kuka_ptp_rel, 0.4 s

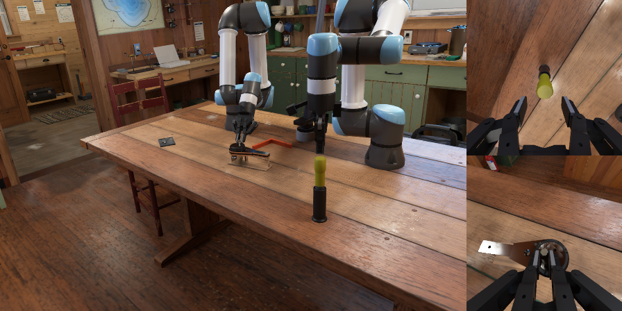R joints 36 10 142 193 99 11, 396 -56 116, 61 25 -75, 37 -93 -1, 14. L joints -18 2 102 103 90 -79, 571 450 255, 0 0 -100, -87 -49 0, 56. Camera 1416 995 641, -63 -68 -38, -71 70 -8

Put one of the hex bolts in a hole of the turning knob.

R: PTP_REL {A1 0.00, A2 0.27, A3 0.05, A4 0.31, A5 0.00, A6 0.00}
R: GRIP(9.2)
